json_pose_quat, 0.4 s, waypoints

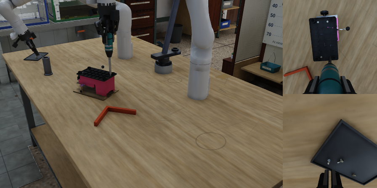R 538 -612 47, -37 6 -93, -15 -99 0, 4. L 382 88 273, 0 0 -100, -93 -36 0, 36. Camera 906 1118 586, -50 -74 -46, -83 56 0
{"right": {"position": [0.538, -0.612, 0.047], "rotation": [0.015, -0.979, 0.075, 0.191], "gripper": 0.004}, "left": {"position": [0.382, 0.088, 0.273], "rotation": [0.002, -0.825, 0.565, -0.001], "gripper": 0.036}}

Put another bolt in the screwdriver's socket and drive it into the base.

{"right": {"gripper": 0.007}, "left": {"position": [0.381, 0.088, 0.271], "gripper": 0.027}}
